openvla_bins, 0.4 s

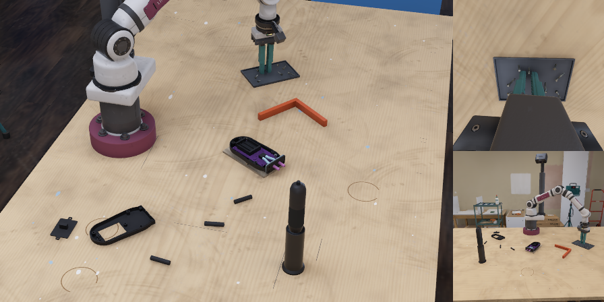R 114 -241 2212, 0 77 64, 95 -20 24, 10. Camera 1160, -1 -80 -60

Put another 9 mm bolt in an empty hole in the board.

128 128 128 128 128 128 0
